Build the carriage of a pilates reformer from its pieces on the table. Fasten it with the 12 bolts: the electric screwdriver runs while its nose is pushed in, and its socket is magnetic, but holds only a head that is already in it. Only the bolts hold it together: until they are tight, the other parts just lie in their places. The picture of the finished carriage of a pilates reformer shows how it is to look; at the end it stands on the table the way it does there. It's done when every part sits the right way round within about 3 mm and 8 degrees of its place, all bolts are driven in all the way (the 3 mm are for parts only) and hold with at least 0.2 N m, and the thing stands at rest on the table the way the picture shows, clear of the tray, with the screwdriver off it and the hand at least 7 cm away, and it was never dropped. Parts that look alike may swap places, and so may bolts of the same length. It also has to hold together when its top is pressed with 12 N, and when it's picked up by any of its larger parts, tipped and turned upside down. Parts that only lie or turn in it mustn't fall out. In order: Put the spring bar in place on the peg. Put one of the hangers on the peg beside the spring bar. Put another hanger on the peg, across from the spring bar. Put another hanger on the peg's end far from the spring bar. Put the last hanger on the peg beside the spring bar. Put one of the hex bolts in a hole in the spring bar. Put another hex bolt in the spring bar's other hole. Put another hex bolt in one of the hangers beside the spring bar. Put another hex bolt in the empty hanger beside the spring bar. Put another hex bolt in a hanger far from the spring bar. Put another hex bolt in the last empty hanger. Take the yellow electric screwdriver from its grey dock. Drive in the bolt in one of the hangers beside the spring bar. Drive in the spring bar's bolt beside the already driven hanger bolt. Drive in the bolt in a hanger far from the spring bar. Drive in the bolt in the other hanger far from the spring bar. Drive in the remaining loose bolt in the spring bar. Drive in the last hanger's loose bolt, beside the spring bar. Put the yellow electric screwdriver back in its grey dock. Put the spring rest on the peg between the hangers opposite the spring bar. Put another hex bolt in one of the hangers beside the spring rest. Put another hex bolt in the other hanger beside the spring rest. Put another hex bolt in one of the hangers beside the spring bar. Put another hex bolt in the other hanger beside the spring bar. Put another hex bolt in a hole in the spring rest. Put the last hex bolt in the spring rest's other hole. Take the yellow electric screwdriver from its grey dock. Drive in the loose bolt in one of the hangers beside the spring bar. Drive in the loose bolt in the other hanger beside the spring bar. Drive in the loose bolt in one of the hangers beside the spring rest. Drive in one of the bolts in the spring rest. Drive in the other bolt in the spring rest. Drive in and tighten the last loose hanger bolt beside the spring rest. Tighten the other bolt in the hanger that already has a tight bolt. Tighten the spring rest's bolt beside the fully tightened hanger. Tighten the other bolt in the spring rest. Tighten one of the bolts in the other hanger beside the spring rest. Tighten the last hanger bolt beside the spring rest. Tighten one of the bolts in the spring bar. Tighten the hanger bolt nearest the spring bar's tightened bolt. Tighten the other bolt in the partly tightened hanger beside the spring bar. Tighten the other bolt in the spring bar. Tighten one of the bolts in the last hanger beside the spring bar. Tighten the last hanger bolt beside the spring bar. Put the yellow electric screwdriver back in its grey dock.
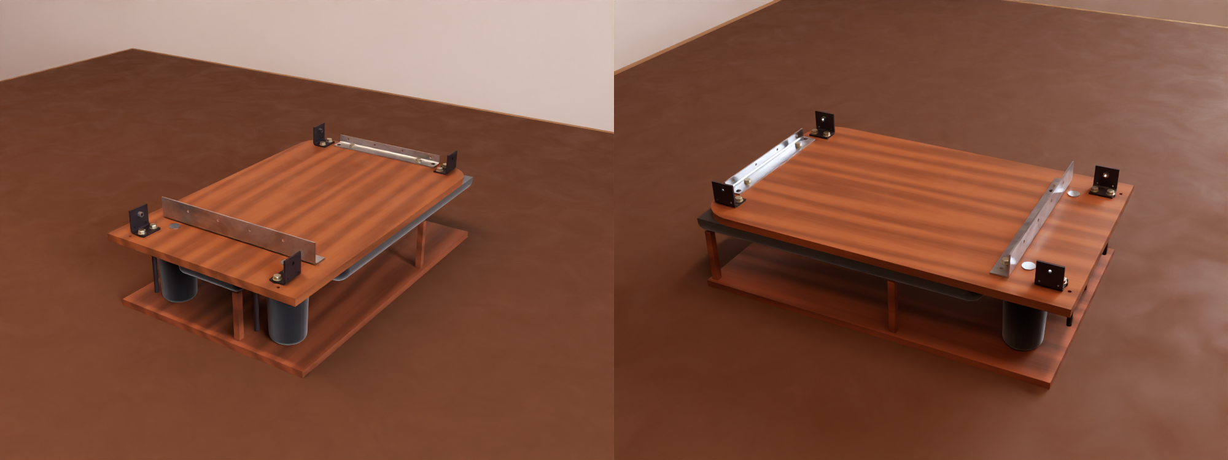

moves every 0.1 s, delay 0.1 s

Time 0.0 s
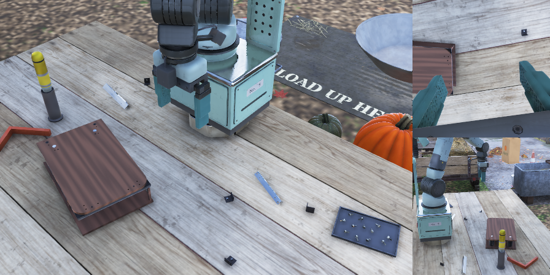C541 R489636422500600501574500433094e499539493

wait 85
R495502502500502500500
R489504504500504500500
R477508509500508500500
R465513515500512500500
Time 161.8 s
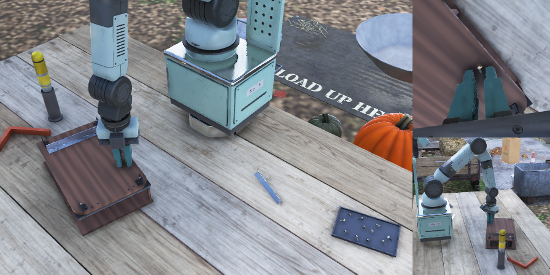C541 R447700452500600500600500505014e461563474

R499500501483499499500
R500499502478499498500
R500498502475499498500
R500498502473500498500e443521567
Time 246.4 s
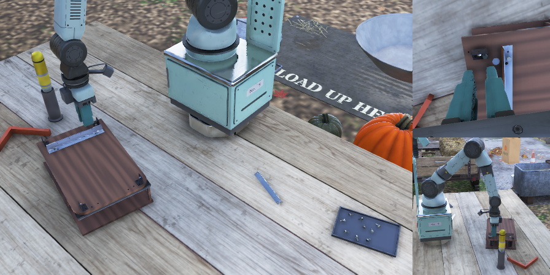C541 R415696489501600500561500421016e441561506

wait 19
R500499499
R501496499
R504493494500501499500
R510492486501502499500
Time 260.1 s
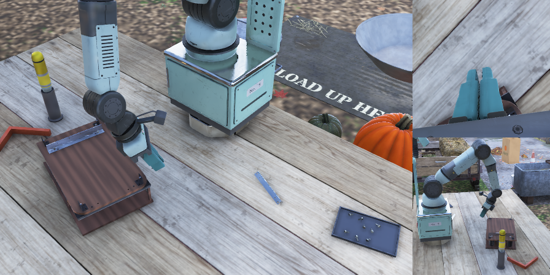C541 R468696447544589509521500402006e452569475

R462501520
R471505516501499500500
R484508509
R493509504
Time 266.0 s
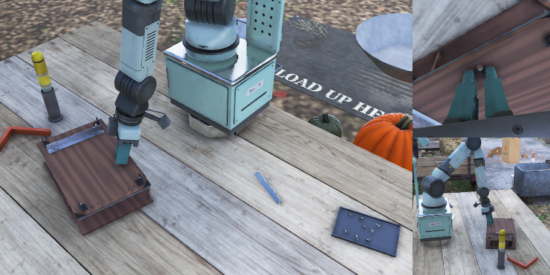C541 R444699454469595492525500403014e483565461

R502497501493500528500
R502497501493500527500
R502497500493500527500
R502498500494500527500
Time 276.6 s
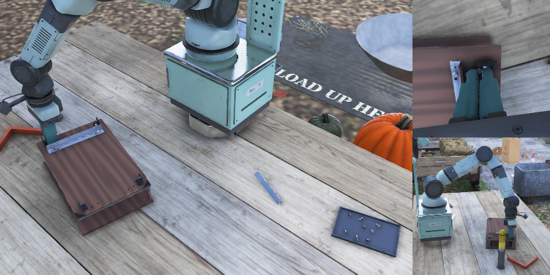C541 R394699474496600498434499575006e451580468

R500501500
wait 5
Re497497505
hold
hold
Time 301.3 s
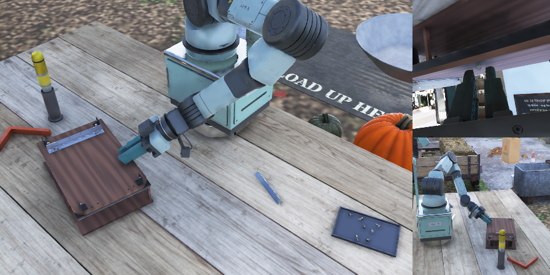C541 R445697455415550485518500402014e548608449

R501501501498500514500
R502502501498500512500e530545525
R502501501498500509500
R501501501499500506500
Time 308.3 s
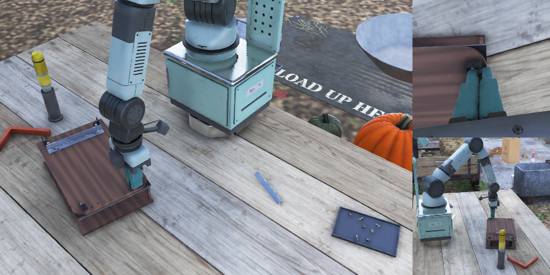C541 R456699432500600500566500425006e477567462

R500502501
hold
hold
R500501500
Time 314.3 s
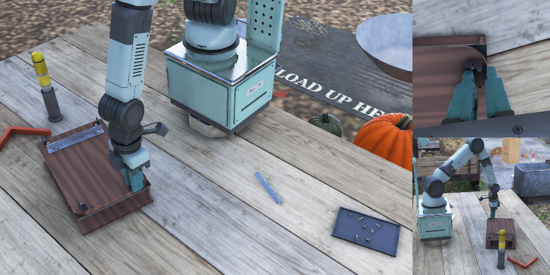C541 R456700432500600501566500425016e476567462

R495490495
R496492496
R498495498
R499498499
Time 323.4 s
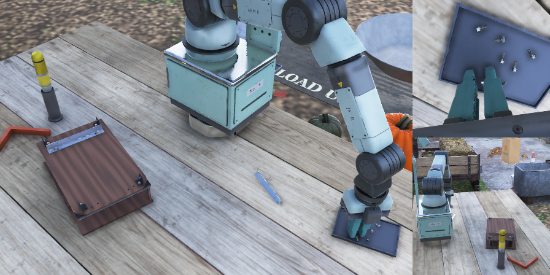C541 R589717408500600501599500510013e556600456

R500504501
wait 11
R500499500
R499496500
R495491500
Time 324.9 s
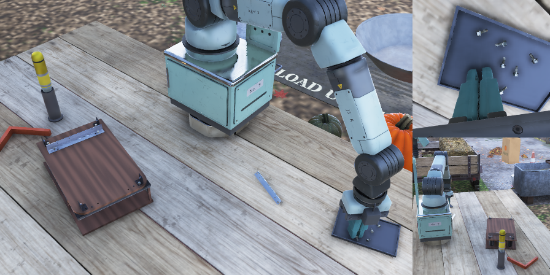C541 R589718409500600501599500510006e556601456

R487487498500498500500
R475484496500496500500
R462484493500493500500
R454486492501492500500
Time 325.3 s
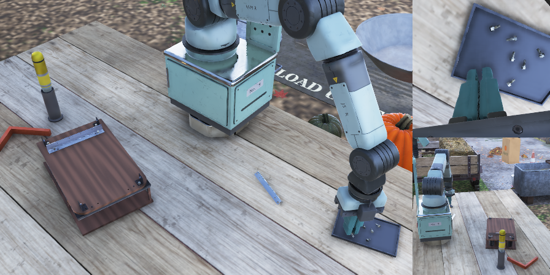C541 R584714408500600501599500513006e552596455

R448488493501491501500
R447489496500492501500
R446489499500491500500
R446489501500491500500
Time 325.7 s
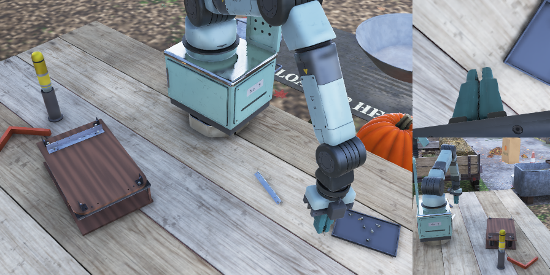C541 R564709406499600501597500524006e539587452

R447490502500491500500
R446490502500492500500
R447490503501492500500
R447490504500491501500
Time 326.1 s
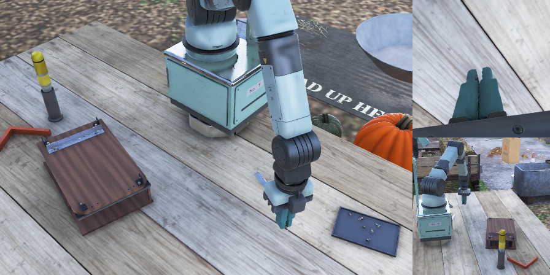C541 R542704406500600501593500536006e524579450

R448490505500491501500
R449491506500491500500
R449492505500491500500
R447492506500492500500
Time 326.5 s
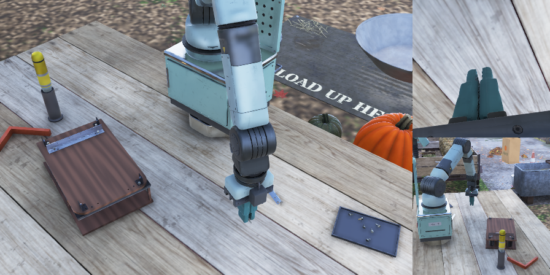C541 R520700408500600501588500548006e508573452

R445492507501492500500
R445492508501492500500
R447493508500491500500
R448494508500491501500
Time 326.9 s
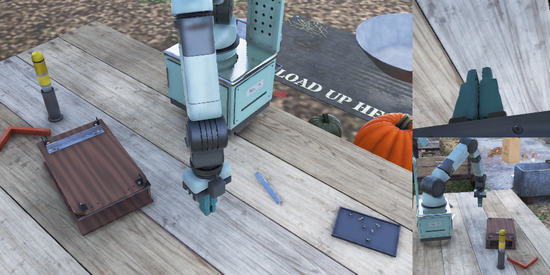C541 R498697411500600501581499558006e492570455

R446494507500491501500
R445494507500492500500
R445496507500492500500
R447497508500491500500
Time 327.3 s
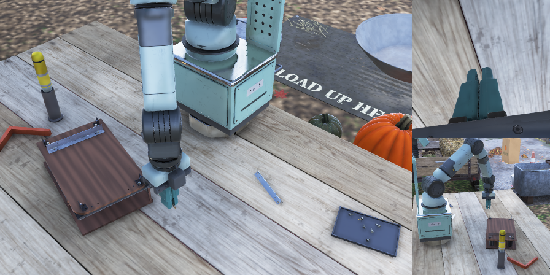C541 R476694414500600501573500568006e477568460

R448497508500491500500
R449496509500491500500
R447496511500491500500
R448496511500492500500
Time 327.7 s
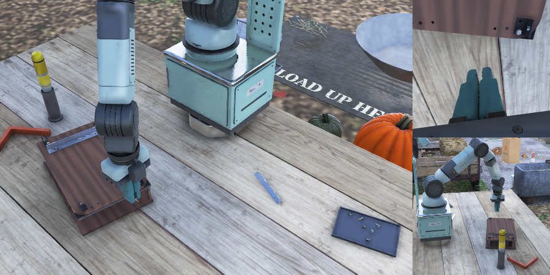C541 R455693417500600501564500577006e462570467

R448497512500492501500
R449500514500491500500
R449505516500491500500
R455511515500492500500
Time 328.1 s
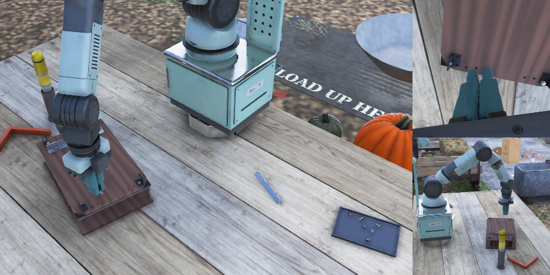C541 R434692422500600501554499584006e450573475

R465516512500494500500
R475517509500496501500
R487515505499498501500
R495511502
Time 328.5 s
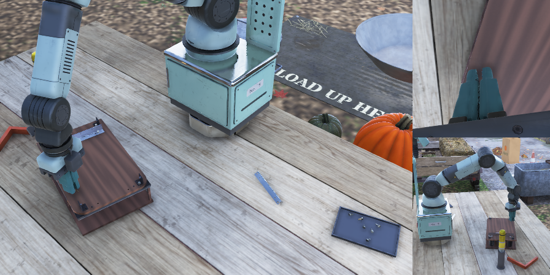C541 R418697427500600501546499589006e440579479

R499506501
R500503500500499500514
R500501499500499500508
hold
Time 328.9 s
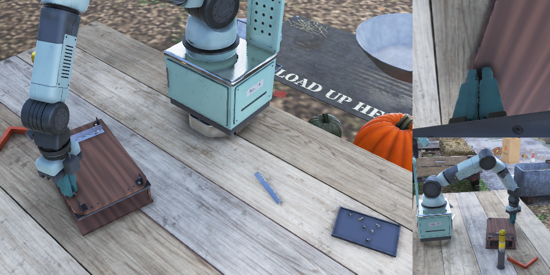C541 R417701428499600500545500589006e439581479

hold
R502500500
R504500498
R507499496
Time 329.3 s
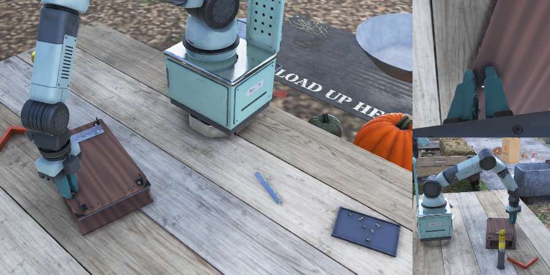C541 R417701428499600500545500590014e439582479

R510498494
R512498494
R510498495
R507498497
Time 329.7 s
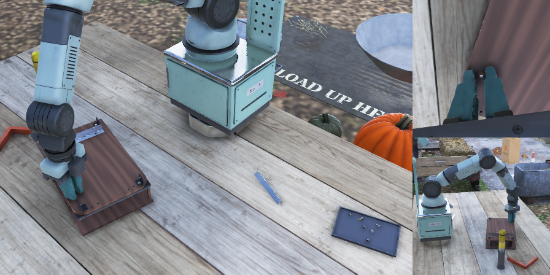C541 R421700426499600500545500590014e441581477

hold
hold
hold
hold
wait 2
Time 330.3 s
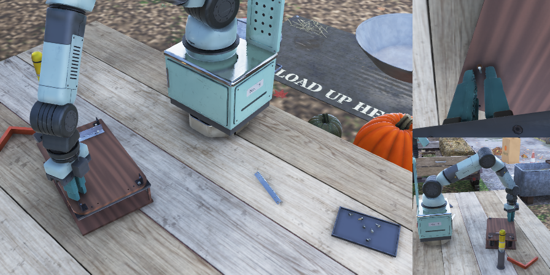C541 R423700425499600500545500590014e442580476

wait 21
R500500500500500499500
R500500500499500496500
R499500500497500492500
R499500500494499485500
R499500501491498480500
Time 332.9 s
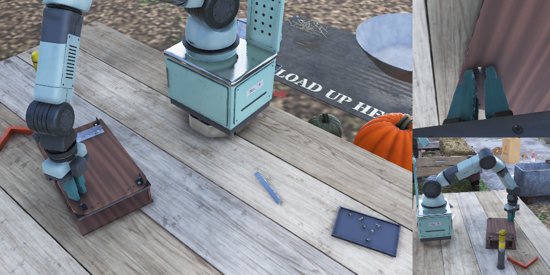C541 R423699425505600498545499590014e439582479

R498499501489498477500
R499498501488498476500
R499497501488498475500
R499497501488499475500
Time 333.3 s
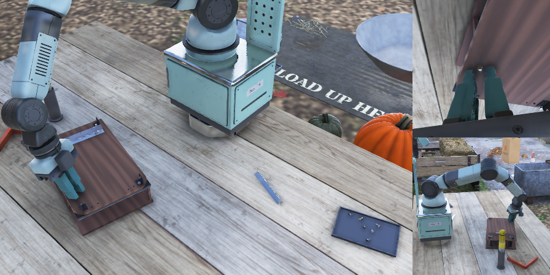C541 R422699425534593486542499591014e425594493

R499498501488499475500
R499498500488499475500
R499499500489500475500
R499499501489500476500
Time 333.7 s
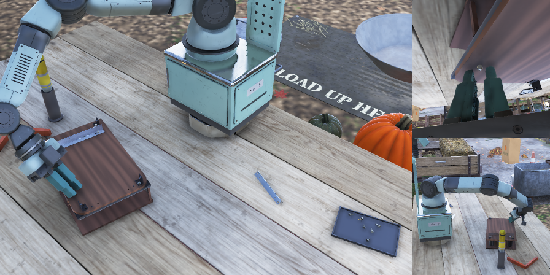C541 R422698425564572473540500592014e416613503

R499500502490500478500
R499500501492500481500
R500501500494500484500
R500501500495500486500
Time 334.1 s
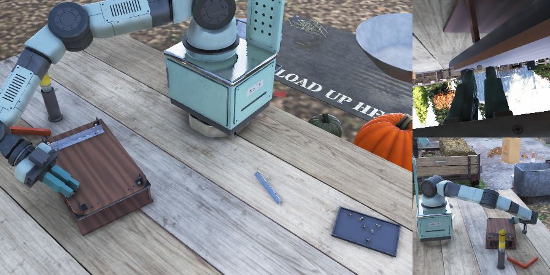C541 R421697426582544464540500592014e416632504

R500500500495500488500
R500500500496500491500
R500500500497500494500
R500501501498500496500
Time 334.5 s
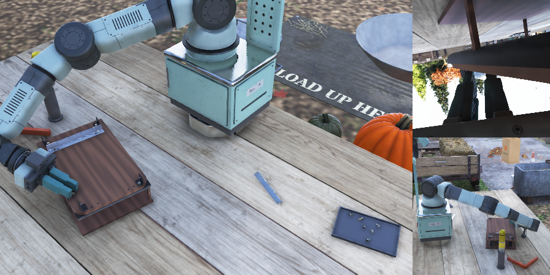C541 R421697426588528462540500592014e418643501

hold
hold
hold
hold
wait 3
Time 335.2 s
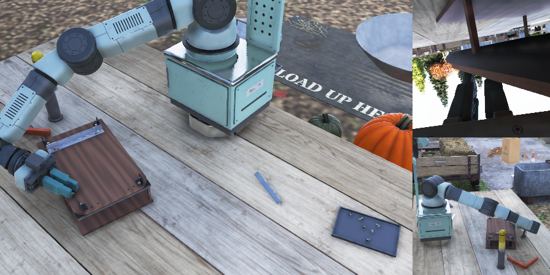C541 R421697426589524461540500592014e419645501

hold
R500500500500500500486
R500500499
hold
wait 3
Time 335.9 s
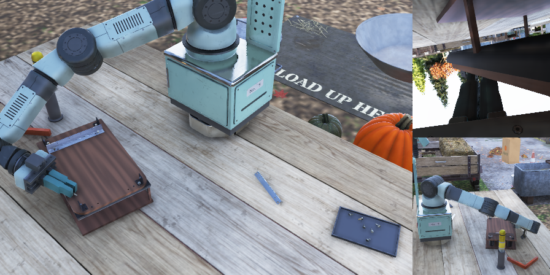C541 R421697426589524461540500592006e419645500

hold
R500499500501500501500
R501497500502500504500
R501495499505500510500
R501493499507500518500
R502493499510499524500
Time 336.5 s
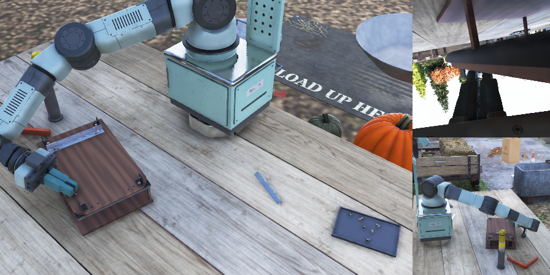C541 R421696426587530462540499592006e417640502

R502494500511499529500
R504494499508496531500
R505492498504493530500
R508490495500488529500
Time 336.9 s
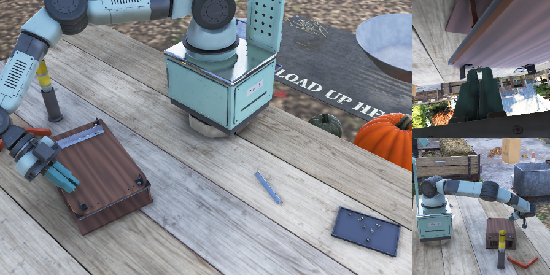C541 R422694426570565470538502593006e415615505

R509490494498483528500
R511492492498479527500
R512495491499478526500
R514498491501477525500
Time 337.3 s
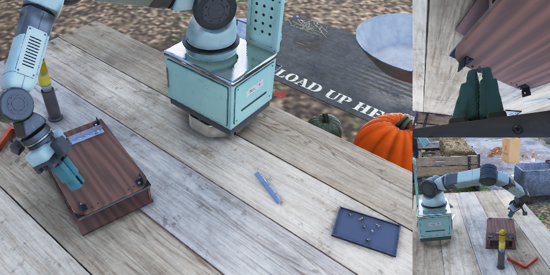C541 R426690423544588481513515598006e422595500

R515499492502476525500
R514501492504477523500
R513502492505478520500
R510502493505483515500
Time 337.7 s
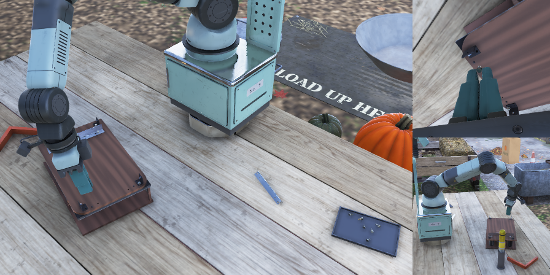C541 R431690420516599493475510596006e433582487

R507501495503489510500
R504501497502494506500
hold
hold
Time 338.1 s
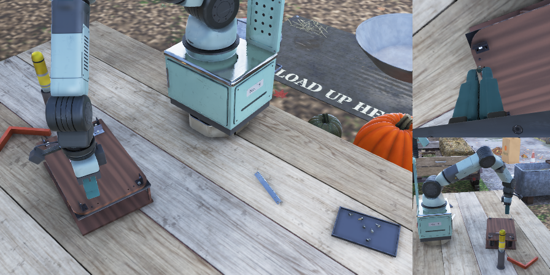C541 R435691418500600500457500590006e441578479

hold
hold
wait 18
R499504499
R497508498
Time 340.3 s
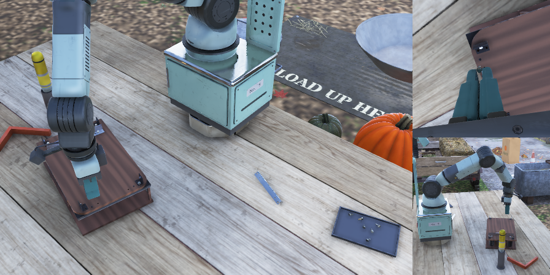C541 R435691418499600500457500590006e442578479

R495513498
R494515497
R495514498
R496509498
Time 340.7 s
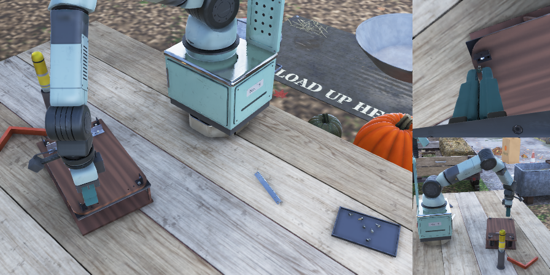C541 R433696417500600500457500590006e440582477

R498505499
hold
R500501500
R500501500
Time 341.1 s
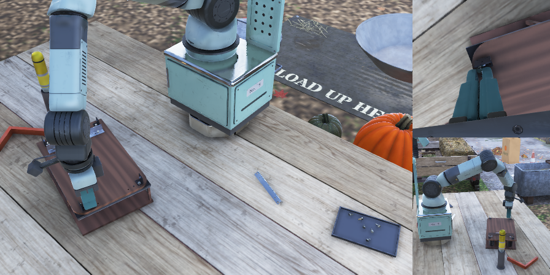C541 R432698416499600500457500590006e440584476

R500502500
hold
R500501500
R500501500
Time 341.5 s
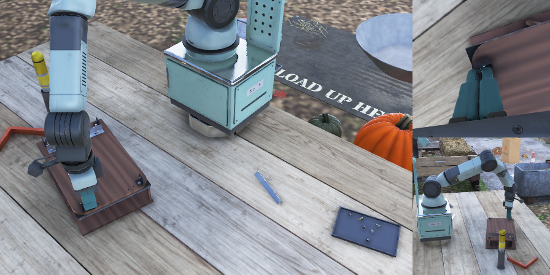C541 R432699416499600500457500590006e439585476

hold
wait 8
R500501500
R500502500
hold
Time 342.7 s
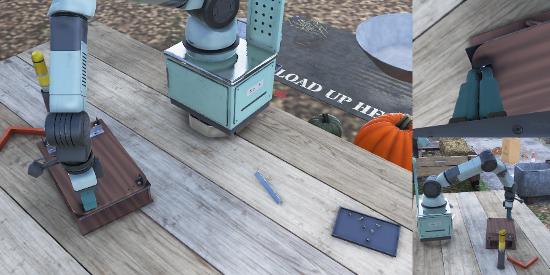C541 R432699416499600500457500590006e439585476

R500501500
R501501500
hold
R500501500
